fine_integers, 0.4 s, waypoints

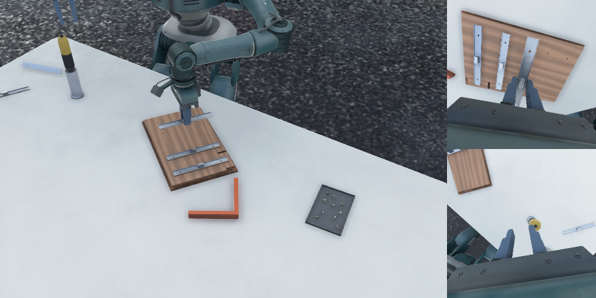R 382 -251 1043, 23 20 -95, 64 -77 -1, 30. L 524 183 863, 0 0 -100, -77 -64 0, 18. Base. Camera 1463 584 1692, -70 -21 -68, -29 96 1
38214,-25086,104270,-28193,-10147,-4294,3034,52399,18347,86256,-28439,13308,-52,1839,0,0,0

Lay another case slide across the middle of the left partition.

38253,-25094,104233,-28192,-10146,-4291,3034,52497,18454,84609,-28437,13307,-49,1456,0,0,0
